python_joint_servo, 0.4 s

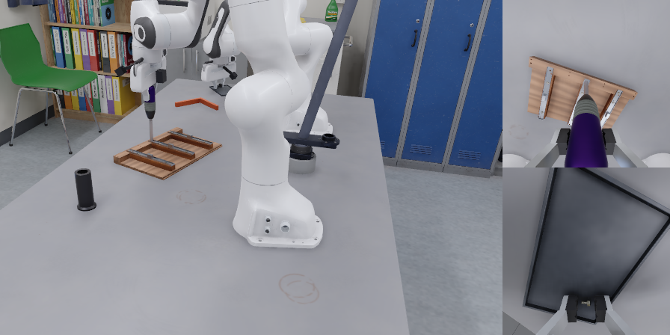R joints -47 34 2 123 -3 23 -12, 461 -745 19, 0 0 -100, 49 87 0, 19. L joints 21 15 19 123 -7 43 44, 494 -1 187, 0 0 -100, 0 -100 0, 35. Camera -71 1325 632, 15 -89 -44, -98 -19 5
right.servo_j([-0.813, 0.596, 0.041, 2.153, -0.055, 0.395, -0.215])
right.gripper.move(0.019)
left.servo_j([0.359, 0.256, 0.340, 2.155, -0.117, 0.746, 0.770])
left.gripper.move(0.035)

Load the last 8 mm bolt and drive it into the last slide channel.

right.servo_j([-0.766, 0.554, 0.000, 2.161, 0.006, 0.425, -0.040])
right.gripper.move(0.010)
left.servo_j([0.362, 0.266, 0.336, 2.156, -0.127, 0.749, 0.778])
left.gripper.move(0.000)
